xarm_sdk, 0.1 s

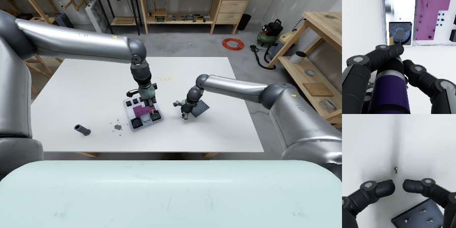R 526 -82 50, 3 22 -98, 99 15 6, 9, tips 0 -14 129, 23 100 132, 0 12 130, -23 103 129. L 510 120 217, 5 0 -100, 94 34 5, 25, tips 0 11 144, 23 -3 147, 0 -31 146, -23 7 141. Base. Head 0 60. Camera 123 0 755, 49 0 -87, 0 -100 0
right.set_servo_cartesian([526.4, -81.6, 49.7, 176.6, -12.0, 99.2])
right.set_gripper_position(58)
right.move_thumb(0.0, -14.2, 129.0)
right.move_index(23.0, 99.8, 131.6)
right.move_middle(0.0, 12.2, 130.3)
right.move_ring(-23.0, 102.5, 129.3)
left.set_servo_cartesian([510.4, 120.0, 217.2, 177.1, 0.9, 109.8])
left.set_gripper_position(165)
left.move_thumb(0.0, 11.1, 144.1)
left.move_index(23.0, -3.3, 146.7)
left.move_middle(0.0, -31.1, 145.9)
left.move_ring(-23.0, 6.9, 140.6)
base.move(0.0, 0.0, 0.0)
head.move(-0.1, 60.1)

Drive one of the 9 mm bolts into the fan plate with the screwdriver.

right.set_servo_cartesian([526.4, -81.6, 44.8, 176.7, -12.1, 98.7])
right.set_gripper_position(57)
right.move_thumb(0.0, -14.0, 129.1)
right.move_index(23.0, 103.5, 128.0)
right.move_middle(0.0, 12.5, 130.4)
right.move_ring(-23.0, 102.9, 129.1)
left.set_servo_cartesian([510.4, 120.0, 218.0, 177.1, 0.9, 109.8])
left.set_gripper_position(66)
left.move_thumb(0.0, -8.6, 133.9)
left.move_index(23.0, -1.7, 145.9)
left.move_middle(0.0, -3.3, 136.0)
left.move_ring(-23.0, 7.3, 140.5)
base.move(0.0, -0.1, 0.0)
